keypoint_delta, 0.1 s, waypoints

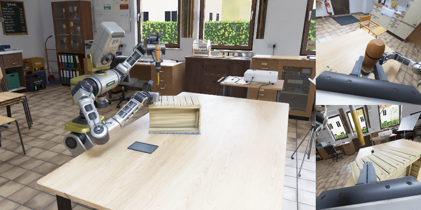R -6 409 1563, 43 12 90, 90 0 -43, 2. L 1 200 1564, 14 51 -85, -99 0 -16, 30. Base. Camera 662, 0 29 96, 100 0 0

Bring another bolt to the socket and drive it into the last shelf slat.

R500500500504500498496500502 L499520502530500504472500495 B500500500
